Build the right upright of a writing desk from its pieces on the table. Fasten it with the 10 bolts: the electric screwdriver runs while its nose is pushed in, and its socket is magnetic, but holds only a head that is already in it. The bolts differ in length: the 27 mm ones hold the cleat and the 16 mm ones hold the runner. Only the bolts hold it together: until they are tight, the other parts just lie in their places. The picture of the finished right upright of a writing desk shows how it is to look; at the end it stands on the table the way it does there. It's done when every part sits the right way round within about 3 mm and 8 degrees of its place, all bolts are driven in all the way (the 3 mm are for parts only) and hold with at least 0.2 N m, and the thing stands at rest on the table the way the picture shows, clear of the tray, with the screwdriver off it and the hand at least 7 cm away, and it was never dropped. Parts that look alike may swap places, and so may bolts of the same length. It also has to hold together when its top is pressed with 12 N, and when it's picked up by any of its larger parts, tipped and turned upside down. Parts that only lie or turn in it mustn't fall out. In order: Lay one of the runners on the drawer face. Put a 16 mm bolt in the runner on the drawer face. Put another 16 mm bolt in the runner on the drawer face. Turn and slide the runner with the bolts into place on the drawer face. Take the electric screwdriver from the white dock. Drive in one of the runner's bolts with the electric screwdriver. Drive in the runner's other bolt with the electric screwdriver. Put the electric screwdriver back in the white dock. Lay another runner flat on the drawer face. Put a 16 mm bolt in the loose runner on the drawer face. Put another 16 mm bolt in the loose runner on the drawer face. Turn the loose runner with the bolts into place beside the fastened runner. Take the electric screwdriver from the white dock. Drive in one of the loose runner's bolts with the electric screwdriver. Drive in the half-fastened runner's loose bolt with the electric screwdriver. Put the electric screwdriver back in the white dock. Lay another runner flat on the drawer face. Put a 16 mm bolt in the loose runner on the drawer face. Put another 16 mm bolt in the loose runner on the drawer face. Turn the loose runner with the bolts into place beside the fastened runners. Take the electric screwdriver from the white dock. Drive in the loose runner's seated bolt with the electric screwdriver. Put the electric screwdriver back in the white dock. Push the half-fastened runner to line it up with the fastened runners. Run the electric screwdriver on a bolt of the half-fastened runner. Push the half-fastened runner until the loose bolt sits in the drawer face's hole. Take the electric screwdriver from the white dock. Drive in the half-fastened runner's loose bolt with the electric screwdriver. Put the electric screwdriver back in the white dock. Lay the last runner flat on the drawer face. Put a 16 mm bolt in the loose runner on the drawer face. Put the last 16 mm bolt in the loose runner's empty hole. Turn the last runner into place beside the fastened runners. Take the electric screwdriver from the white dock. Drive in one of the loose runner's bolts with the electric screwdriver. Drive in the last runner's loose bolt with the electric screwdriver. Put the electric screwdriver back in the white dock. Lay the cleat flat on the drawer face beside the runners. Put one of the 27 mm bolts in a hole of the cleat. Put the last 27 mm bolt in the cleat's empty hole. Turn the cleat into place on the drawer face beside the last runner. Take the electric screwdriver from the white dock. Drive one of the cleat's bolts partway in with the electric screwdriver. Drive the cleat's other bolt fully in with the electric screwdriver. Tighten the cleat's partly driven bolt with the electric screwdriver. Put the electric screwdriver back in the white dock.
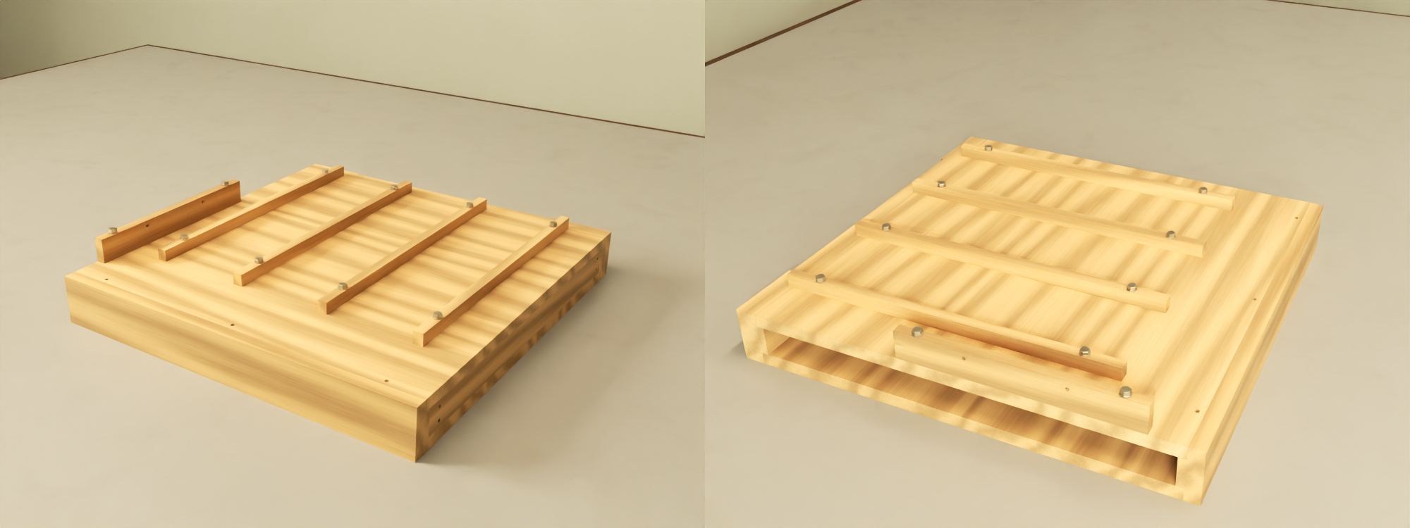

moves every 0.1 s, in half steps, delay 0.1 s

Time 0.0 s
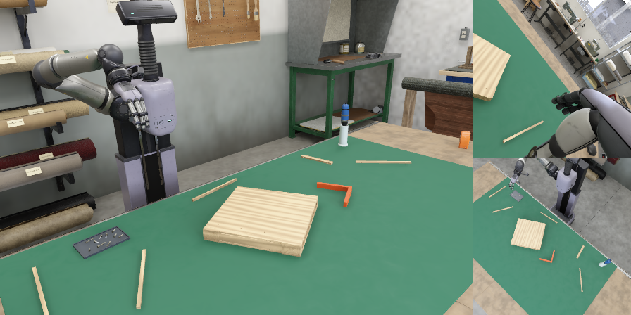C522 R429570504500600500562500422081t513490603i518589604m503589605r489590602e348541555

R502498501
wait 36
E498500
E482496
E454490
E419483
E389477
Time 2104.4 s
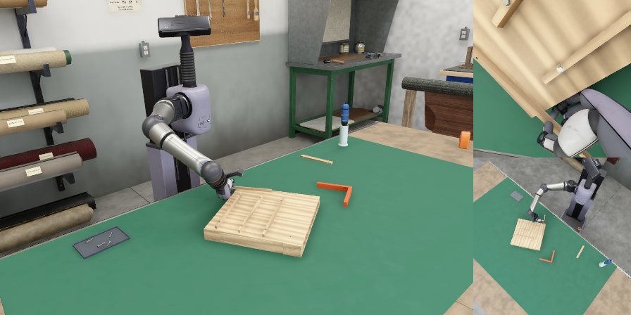C522 R492654565535517592491598485000t515531590i516549591m505538553r491536547e423595573

Rt501502499i500498499m500500501
Rr500500501
Rt500501500i500499500
Rt500499500i500501500m500500499r500500499
Rt500498500i500502500m500500499r500500499
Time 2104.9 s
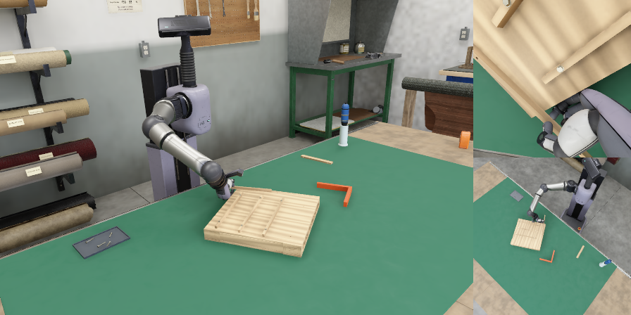C522 R492654565535517592491598485000t515531590i515549591m505538554r491536548e423595573

Rt500497500i500503500
Rt500497500i499503500
Rt500497500m500500502r500499502
Rt500497500m500499505r500499504
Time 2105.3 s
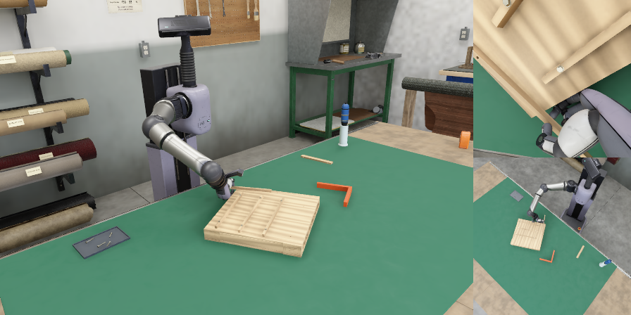C522 R492654565535517592491598485004t515528590i515552591m505538553r491536547e423595573

Ri500501500m500498506r500499504
Rm500499506r500499505
Rt499499500m500500505r500499504
Rr500499504
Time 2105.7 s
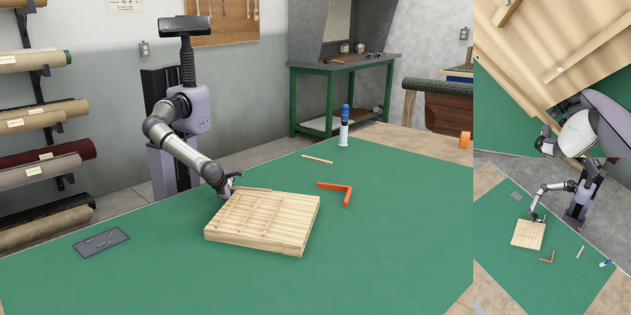C522 R492654565535517592491598485007t515525590i515554591m505536559r491534551e423595573

hold
hold
hold
Rm500500501
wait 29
R502498502494498501500i500501500
R502496502477496506500
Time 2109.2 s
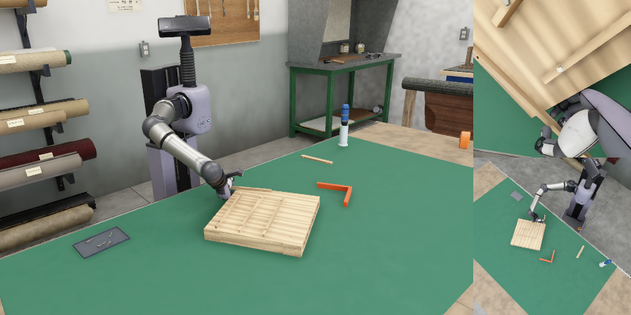C522 R492654565535517592491598485008t514525590i515554591m505536562r491533555e423595573

R502496502458492510500t500499500e477474503
R500496502443488515500
R500496502435488516500
R502494502430488517500
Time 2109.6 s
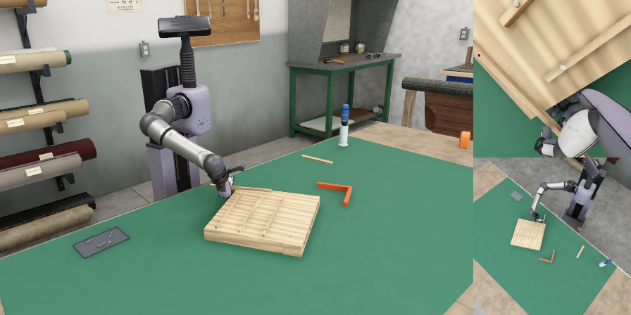C522 R492654565530534589487594468009t514524590i515555591m505536563r491533555e421591574

R501494504428492519500e483464505
R503494505428494519500
R504494503428496519500
R504492503428498519500
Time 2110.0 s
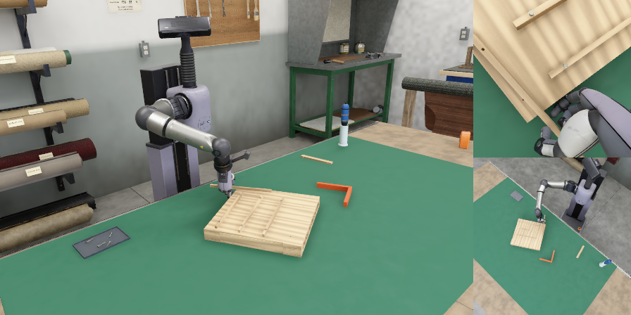C522 R492655565520568571480574435009t514524590i515555591m505536563r491533555e418585574

R503488505428498519500e522464503
R503482505430500519500
R510472504430500519500
R522460499434500518500
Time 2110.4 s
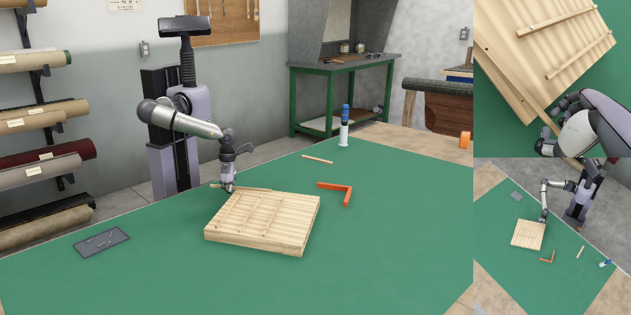C522 R492655564511591540475541413009t514524590i515555591m505536563r491533555e421579575

R535450495441500515500
R544446493454500511500
R539454494468500509500
R527468496481500505500
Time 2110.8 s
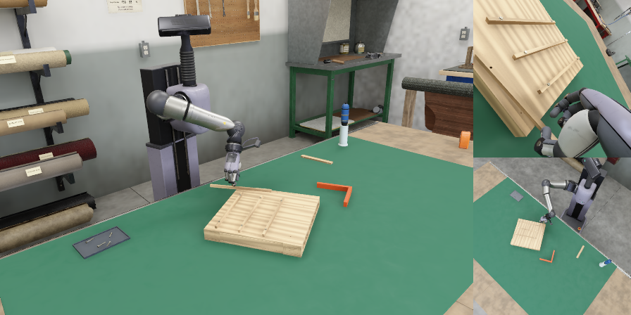C522 R496648562502600508473509404009t514524590i515555591m505536563r491533555e431572577

hold
R506492501
hold
hold
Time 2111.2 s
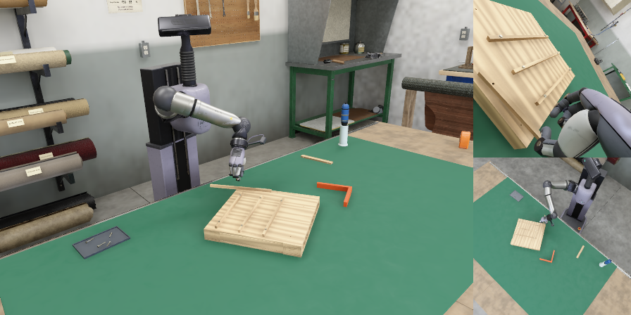C522 R499645561500600500472500404009t514524590i515555591m505536563r491533555e435570579

hold
hold
R500504502
R500516502e503514496
R502526500
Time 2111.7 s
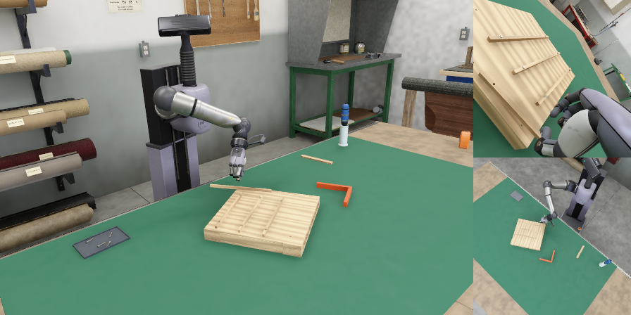C522 R499645561500600500473500404009t514524590i515555591m505536563r491533555e436570579

R502532500
R502528500
R500518502
hold
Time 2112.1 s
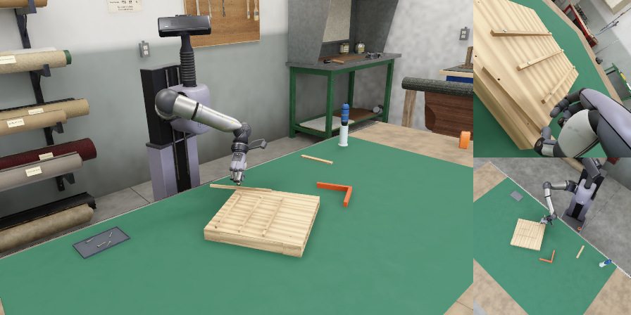C522 R499650561500600500473500404009t514524590i515555591m505536563r491533555e437572578

R500502502
hold
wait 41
R500502502
R500512502500504500500
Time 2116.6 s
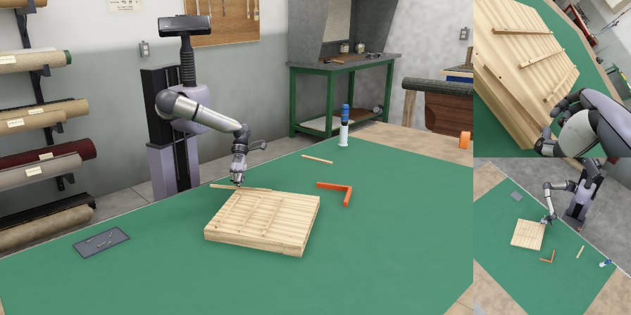C522 R499651561500600500472500404009t514524590i515555591m505536563r491533555e437573578

R500522500500508500500
R500526500
R500524500
R500516500500502500500
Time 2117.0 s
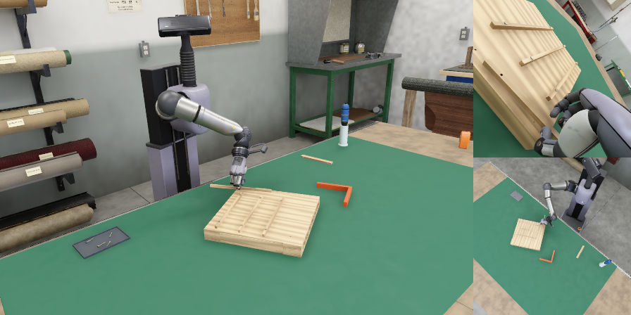C522 R499654561500600500469500405009t514524590i515555591m505536563r491533555e439574578

hold
hold
hold
hold
hold
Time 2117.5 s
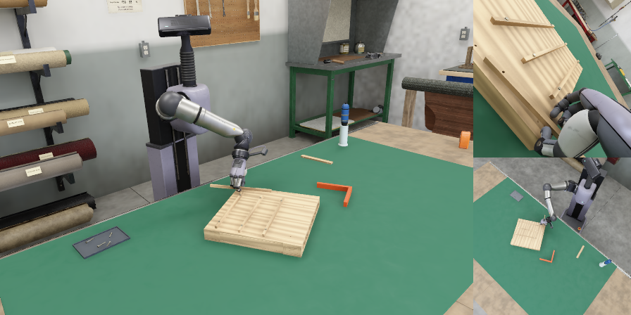C522 R499656560500600501469501405009t514524590i515555591m505536563r491533555e440575578

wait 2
R500500502
hold
R500502502
hold
Rt500502500i500498500
Rt500501500i500499500
Rt500504499i500496499m500500498r500501498
Rt501504499i501496499m500500497r500500497
Rt501504499
R500500502t500503499i500497499m500500497r500500498
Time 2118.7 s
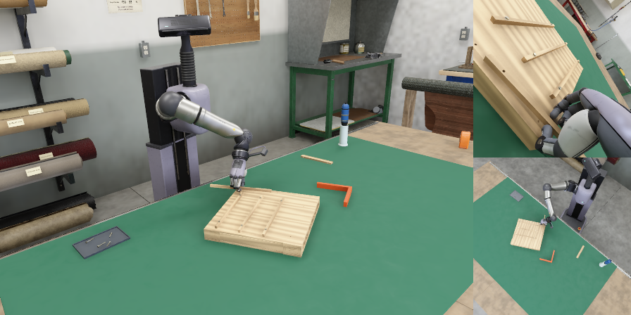C522 R499656560500600501469501405004t514527590i515552590m505536561r491534554e440575578

Rt500503499m500500497r500500498
R500500502i500498500r500500498
Rt500502500i500498500m500500497r500500498
R500502502t500502500i500498500r500500498
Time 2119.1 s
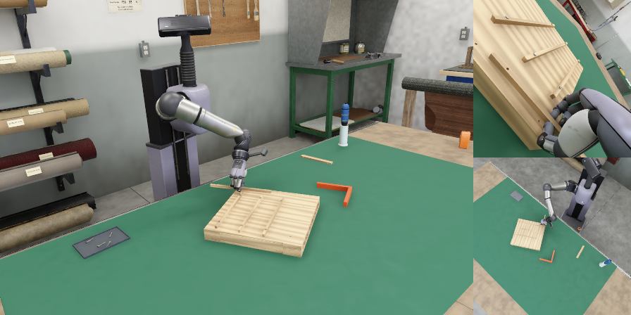C522 R499656560500600501469501405000t515530589i515549590m505536557r491534551e440575578

Rt500502500i500497500m500500497r500501498
R502500502t500503500r500501498
Rt500503499m500501498
Rr500501499
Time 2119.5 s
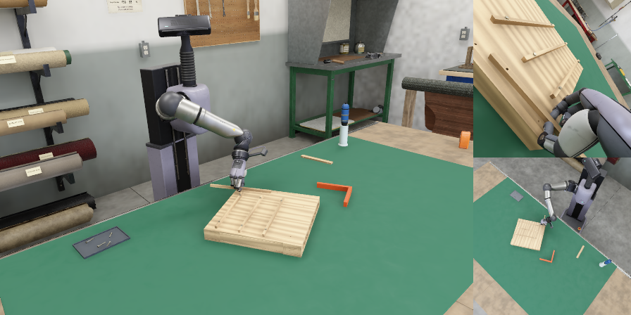C522 R499656560500600500469500405000t515531589i516548590m505536554r491535549e440575578

Ri501496499m500501499r500501499
Rt501503499
Rr500501499
R500500502
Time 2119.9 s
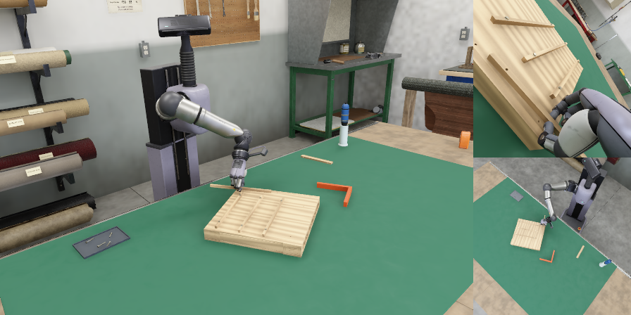C522 R499656560500600500469500405000t515531589i516548591m505537553r491536547e440575578

Rt500504499
hold
hold
hold
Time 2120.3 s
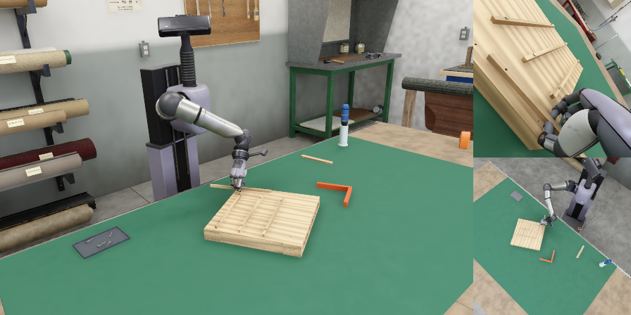C522 R499656560500600500469500405000t515531590i516548591m505538553r491536547e440575578

hold
hold
hold
Re616362613
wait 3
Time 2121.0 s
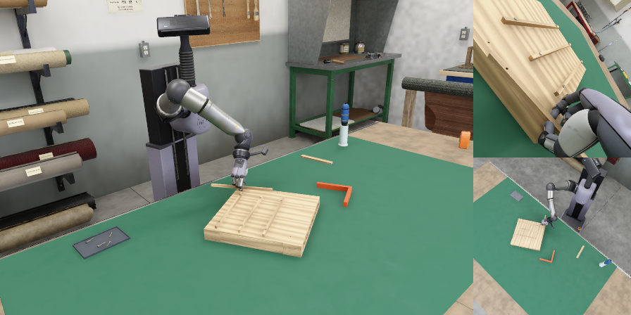C522 R500656563500600502472501404000t515532589i516548589m505538553r491536547e447566584

hold
hold
hold
hold
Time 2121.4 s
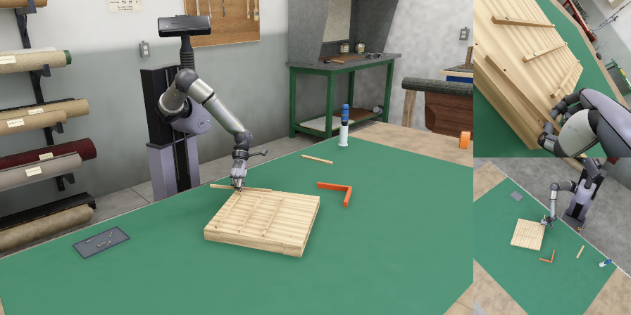C522 R499656561500600501469501405000t515531590i516547590m505538553r491536547e454558592

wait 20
Rt501504498
hold
hold
hold
hold
hold
hold
hold
R502492502
R502480500
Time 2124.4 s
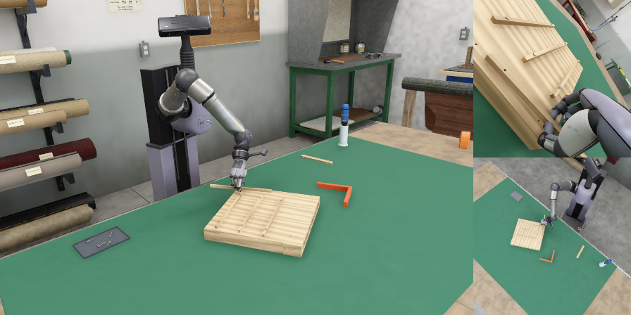C522 R499656561500600500469500405000t515531590i516547591m505538553r491536547e454557592

R517474497500502500500i500496498
R540476488500504500500
R562484479
R575492473500506500500
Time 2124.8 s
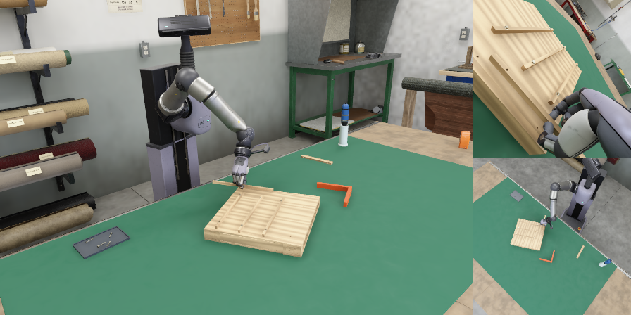C522 R502653559500600501468501405000t515531590i516547591m505538553r491536547e454557593

R582496470500506500500e548546501
R584498471500506500500
R582500470500506500500
R582502470
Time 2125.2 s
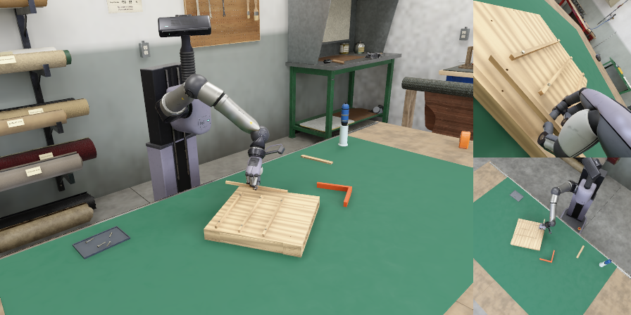C522 R515652554500600501465501406000t515531590i516547591m505538553r491536547e462563593

R575502473498506500500
R568502476
R556500480498504498500t500504499
R543500486
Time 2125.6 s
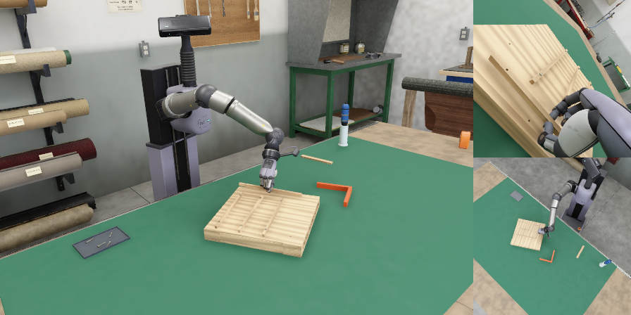C522 R527653550499600501462500407000t515531590i516547591m505538553r491536547e471573595

R530498492
hold
hold
hold
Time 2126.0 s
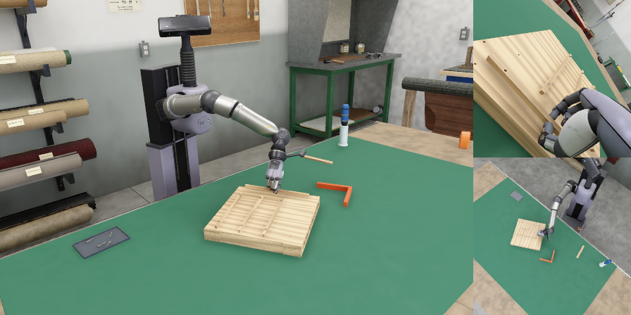C522 R531653548500600501461501408000t514531590i516547591m505538553r491536547e475579597

hold
hold
hold
R500498502
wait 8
Ri501495497
hold
hold
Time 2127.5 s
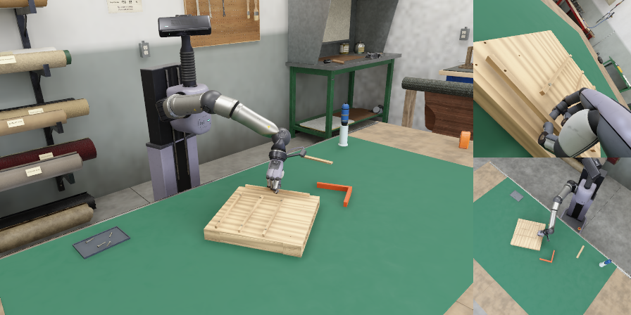C522 R532653548500600500462500408000t514531590i516547591m505538553r491536547e475579597

hold
hold
hold
hold
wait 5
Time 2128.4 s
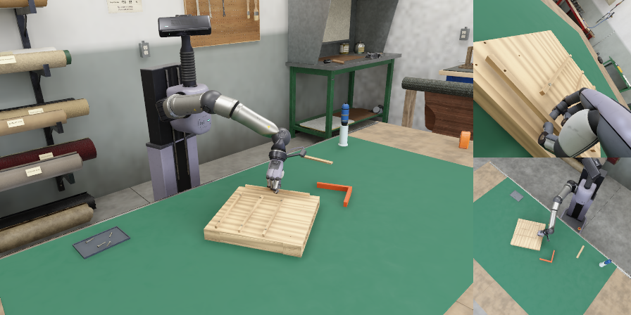C522 R532653548500600500462500408000t514531590i516547591m505538553r491536547e475579597

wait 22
R498500502
R496506501
R496512501
R496516501
R498514502500498500500
hold
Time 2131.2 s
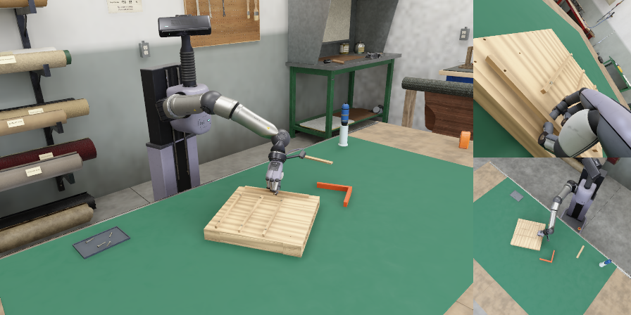C522 R531655548500600500461500408000t514531590i516547591m505538553r491536547e475580597

hold
R500500502500500500500
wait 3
Rt500503499i501496498
hold
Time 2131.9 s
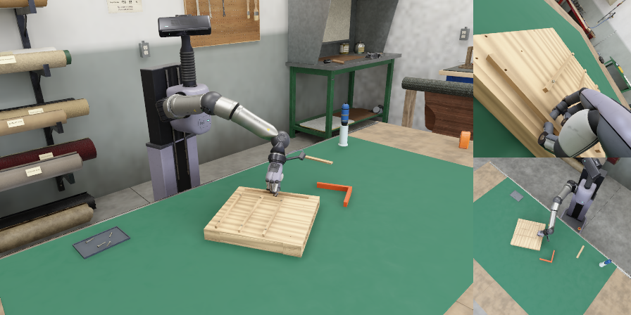C522 R531656548500600500462501407000t514531590i516547590m505538553r491536547e475580597

Rt500502500i501497499m500500501r500499501
Rm500500502r500499502
Ri500498499
Rt500501500i500499500m500500501r500501500
Rt500499500i500500499m500500499r500501499
Rt500498500i500501500m500500498
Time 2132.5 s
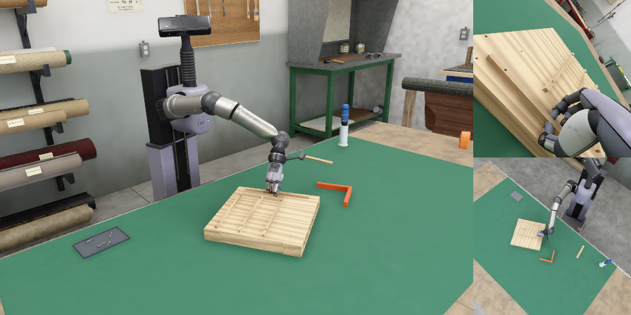C522 R531656548500600500462501407000t514531590i516548591m505537555r491536548e475580597

Ri500501500r500500499
Ri500501500
Rt500498500i500501500
Rt500495500i499504500
Ri499505500
Rt500495500
Rt500497501
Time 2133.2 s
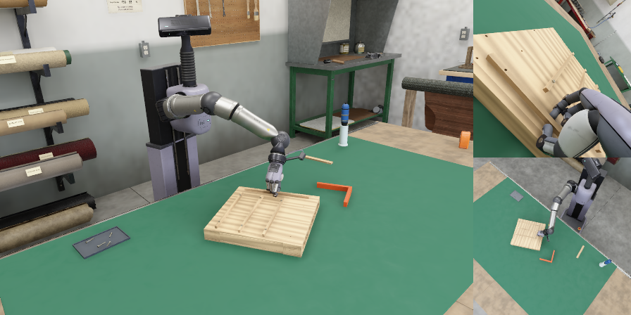C522 R531656548500600501462501407005t514527590i515551590m505537553r491536547e475581597

Ri500502501
Rm500499509r500498508
Rt501501500i500500501m500499508r500498507
Rt500501500m500500505r500499505
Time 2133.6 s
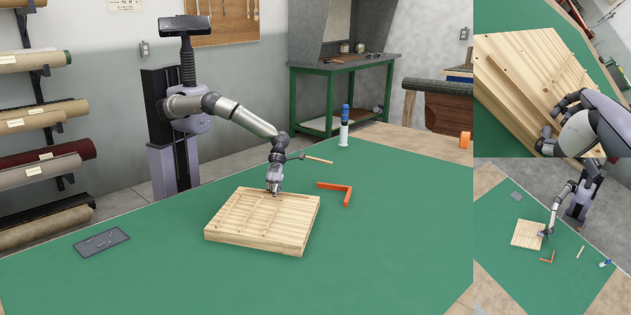C522 R531656548500600500462501407008t514525590i515554591m505536557r491535551e475581597

Rr501500500
Rt500501500i500499500m500500499r500500499
Rm500500499
R499496504t500503499i500497499m500500499r500500499
R499488504t500503499i500497499m500500497r500500498
R498476502
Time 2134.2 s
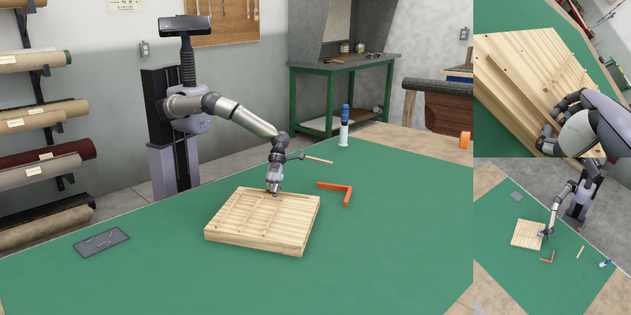C522 R531656548500600501462501407004t515527589i515552590m505537559r492534552e475580597

R498468502t500498501i499503501m500500502r500499504e491484495
R497468504i499503502m500500503
R500506502t500497501m500500505r500500504
hold
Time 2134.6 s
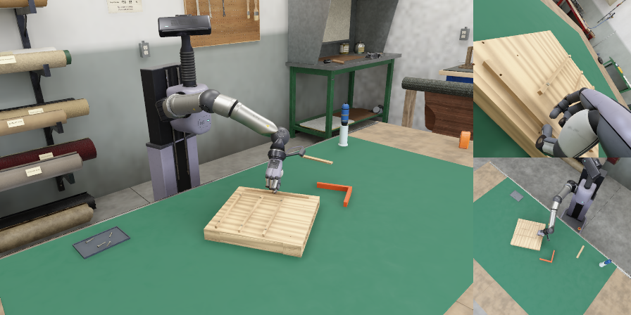C522 R531652548500600501462501407006t515526590i515553591m505537559r492533555e474578597

hold
hold
R499500504
R499496504
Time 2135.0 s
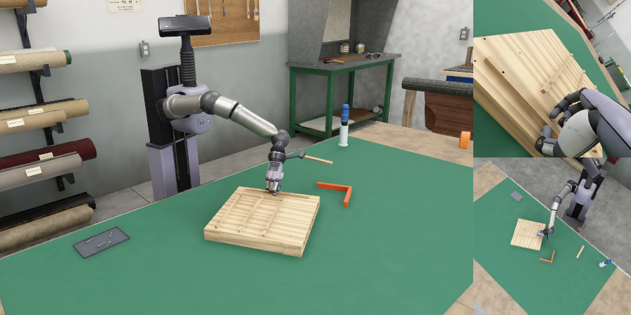C522 R531655548500600501462501407007t515525590i515553592m505536562r492534556e475580597

R501488504
R501480504
R501476504
R501478504
hold
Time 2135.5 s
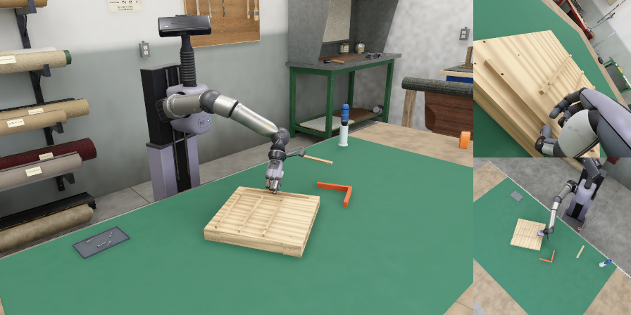C522 R531653548500600501462501407007t515525590i515553592m505536562r492534556e474578597

hold
hold
R500496502
hold
hold
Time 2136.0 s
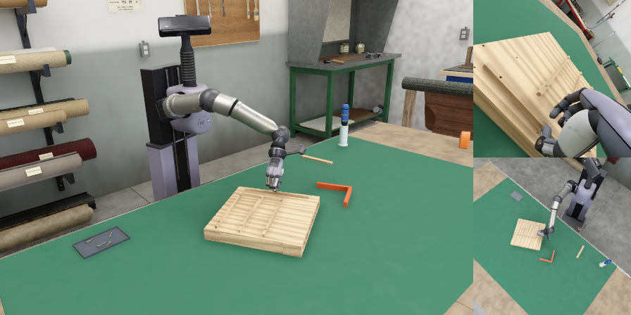C522 R531651548500600501462501407007t515525590i515553592m505536562r492534556e474578597

hold
hold
hold
hold
hold
hold
hold
hold
hold
hold
hold
hold
R500498502
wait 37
R498494502
R492472501
R480450497500504500500
R445448487500508500500
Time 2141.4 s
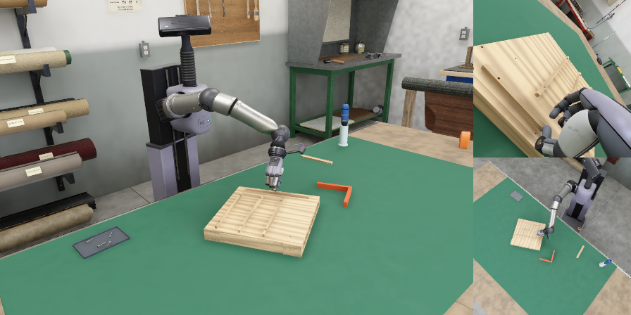C522 R531649548500600501462501407007t515525590i515553592m505536562r492534556e474577597

R409460476500514500500
R380476467500518500500
R366488465500520500500
R362494466500522500500
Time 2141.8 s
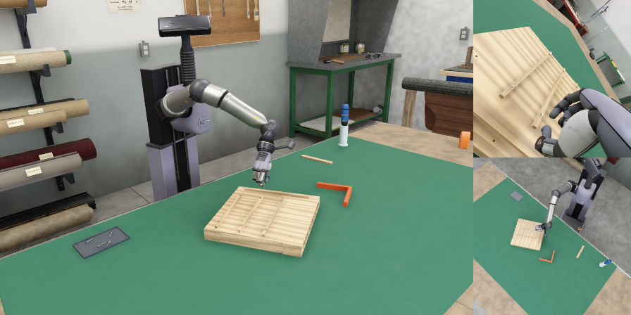C522 R517643544501600500455500410007t515525590i515553592m505536562r492534556e466567594

R361498468500522500500t500501500i500499500e411460472
R363496469500522502500
R363496469500522502500t500501500
R364494467500522502500e410476480
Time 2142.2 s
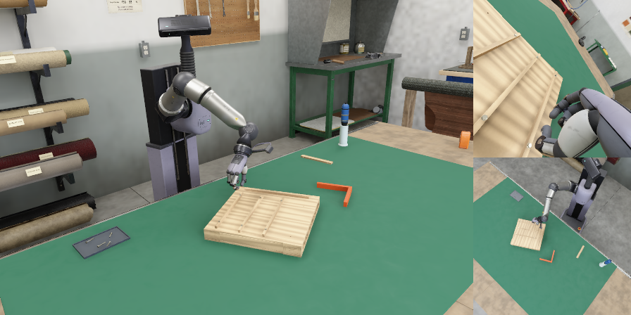C522 R495643538501600500445500416006t515526590i515553592m505536562r492534556e452560589

R362496466500522500500t500499500
R360500466502520500500t500500501
R358502466502520500500
R358504466500520500500t500501500e410498492
